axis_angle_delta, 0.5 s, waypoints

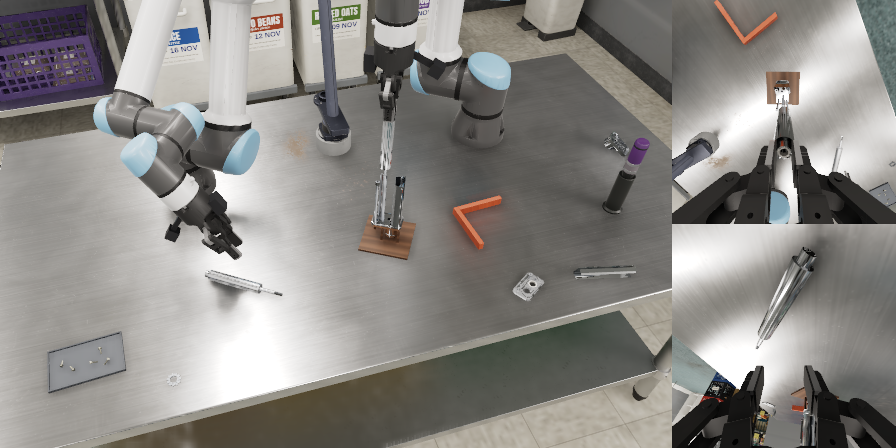R 404 -339 109, 24 49 -83, -97 17 -18, 40. L 379 14 377, 0 0 -100, 86 -51 0, 15. Camera 1279 -348 1043, -67 19 -72, 27 96 -1

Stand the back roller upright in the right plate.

right position: 0.3 -3.9 -3.5; rotation: 0.08 0.39 -0.92 26.8
left position: 0.0 0.0 0.1; gripper: 0.0
